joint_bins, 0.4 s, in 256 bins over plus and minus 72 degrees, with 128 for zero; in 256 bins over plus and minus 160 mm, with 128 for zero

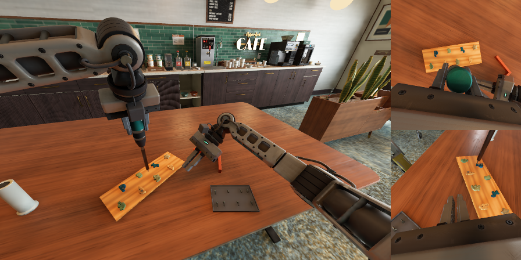R joints 56 26 -47 74 -76 90 -95, 477 -51 90, -27 74 -61, 78 54 31, 7. L joints 112 24 -89 98 -93 99 -88, 480 83 259, 39 14 -91, 34 -94 0, 33. Torso joints 307. Base. Head -10 31. Camera 129 -16 444, 85 -15 -51, -18 -98 0

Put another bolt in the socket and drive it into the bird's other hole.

135 148 113 162 99 138 111 20 120 142 123 143 120 121 130 52 128 128 128 128 128 128
